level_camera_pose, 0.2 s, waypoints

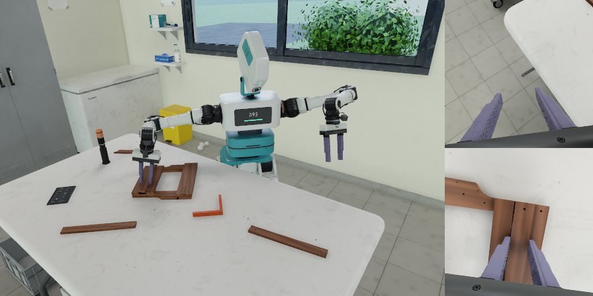R -421 828 1366, -17 99 1, -99 -17 2, 35. L 505 731 1343, 3 94 -34, -90 -12 -43, 67. Base. Camera 875, -2 44 90, 100 4 0
R395707591483599501401483502035 L626683586503594466410488457067 B500500500

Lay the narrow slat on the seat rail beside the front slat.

R395708591491600501400491502020 L626683586503594466410487458067
